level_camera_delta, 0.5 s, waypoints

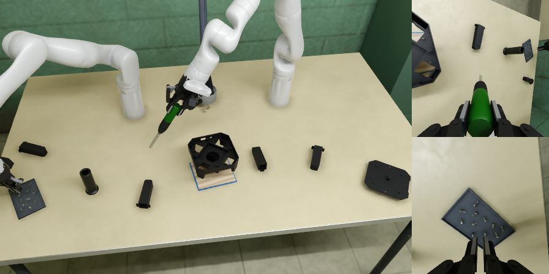R -663 1031 732, 5 98 19, -97 1 22, 8. L -109 847 929, -49 87 -5, -86 -49 -10, 31. Camera 1121, 0 73 68, 100 1 0

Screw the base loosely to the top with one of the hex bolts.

R508510488512572493501 L500499500500500500469
